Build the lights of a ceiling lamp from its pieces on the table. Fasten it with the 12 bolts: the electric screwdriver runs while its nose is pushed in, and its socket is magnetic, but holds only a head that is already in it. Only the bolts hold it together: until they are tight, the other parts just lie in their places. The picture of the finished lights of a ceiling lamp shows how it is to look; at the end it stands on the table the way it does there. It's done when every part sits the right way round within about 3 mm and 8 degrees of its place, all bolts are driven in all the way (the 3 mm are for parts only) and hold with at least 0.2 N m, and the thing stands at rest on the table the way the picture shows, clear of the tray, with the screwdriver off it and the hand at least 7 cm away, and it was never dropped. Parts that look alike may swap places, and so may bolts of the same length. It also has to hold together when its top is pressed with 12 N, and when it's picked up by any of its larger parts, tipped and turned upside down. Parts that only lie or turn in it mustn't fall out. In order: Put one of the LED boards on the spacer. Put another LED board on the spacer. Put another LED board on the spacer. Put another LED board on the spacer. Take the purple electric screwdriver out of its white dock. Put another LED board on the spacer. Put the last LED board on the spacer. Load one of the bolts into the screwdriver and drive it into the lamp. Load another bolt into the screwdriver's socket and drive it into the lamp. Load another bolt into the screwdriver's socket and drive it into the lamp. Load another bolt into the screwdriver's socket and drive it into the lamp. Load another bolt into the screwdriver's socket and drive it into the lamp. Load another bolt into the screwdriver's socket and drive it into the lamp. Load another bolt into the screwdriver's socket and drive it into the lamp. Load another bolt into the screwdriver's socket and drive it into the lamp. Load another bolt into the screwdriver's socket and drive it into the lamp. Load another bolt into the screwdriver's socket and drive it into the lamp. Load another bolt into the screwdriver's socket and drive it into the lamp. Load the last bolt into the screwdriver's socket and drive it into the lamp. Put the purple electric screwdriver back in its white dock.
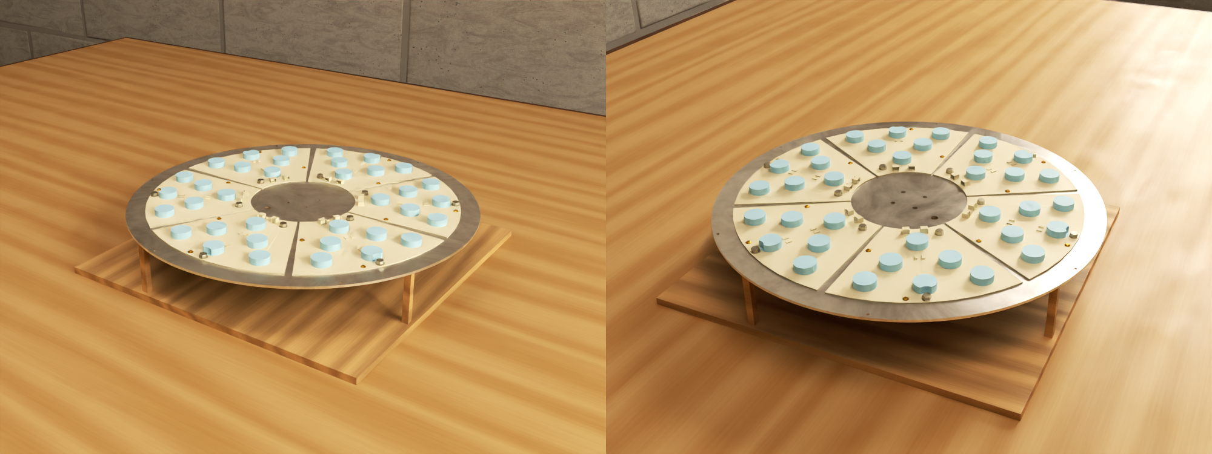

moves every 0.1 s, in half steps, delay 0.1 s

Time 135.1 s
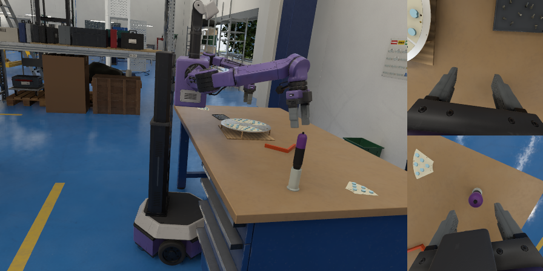C517 R595564523519597482429501430072e506533553 L582594778500600499480501598066e509525817

hold
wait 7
R500504500
R503514496
R506530495
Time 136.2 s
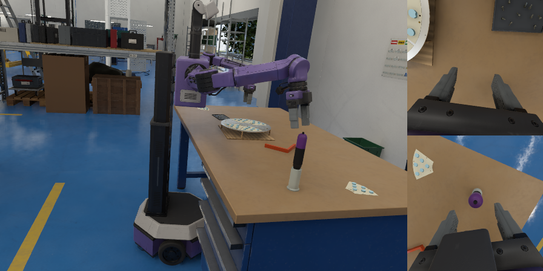C517 R595565523519596482429501430072e506533553 L582594778500600499480501598066e509525817

R510554488
R514572484
R515584481
R515582481
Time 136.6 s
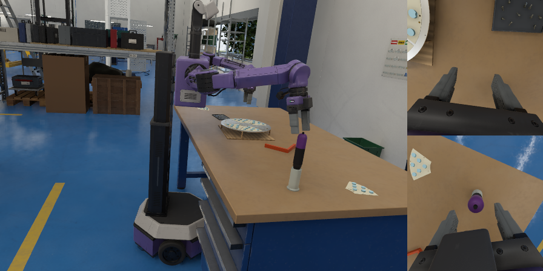C517 R597571522519597482429501430072e506534553 L582594778500600499480501598066e509525817

R512570485
R509554487
R507540492
R504528494
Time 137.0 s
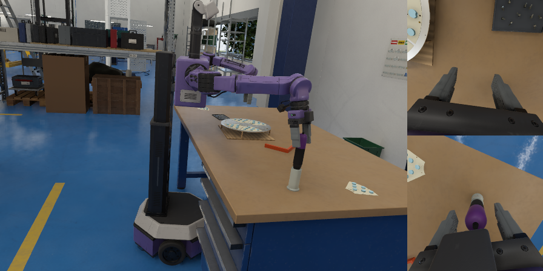C517 R599582519519597482429501430072e508534553 L582594778500600499480501598066e509525817

hold
hold
hold
R500500500500500500460
